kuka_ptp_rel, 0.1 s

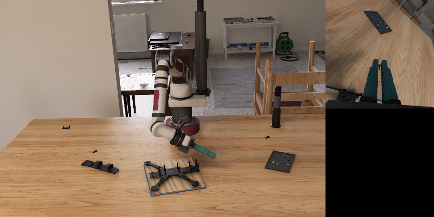R joints 10 54 96 39 81 -23, 406 134 85, -5 85 -53, 84 32 44, 6. Camera 1703 94 830, -92 -10 -38, -9 99 -6

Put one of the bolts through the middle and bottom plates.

PTP_REL {A1 4.17, A2 0.11, A3 3.86, A4 4.00, A5 1.01, A6 -0.96}
GRIP(0.0)
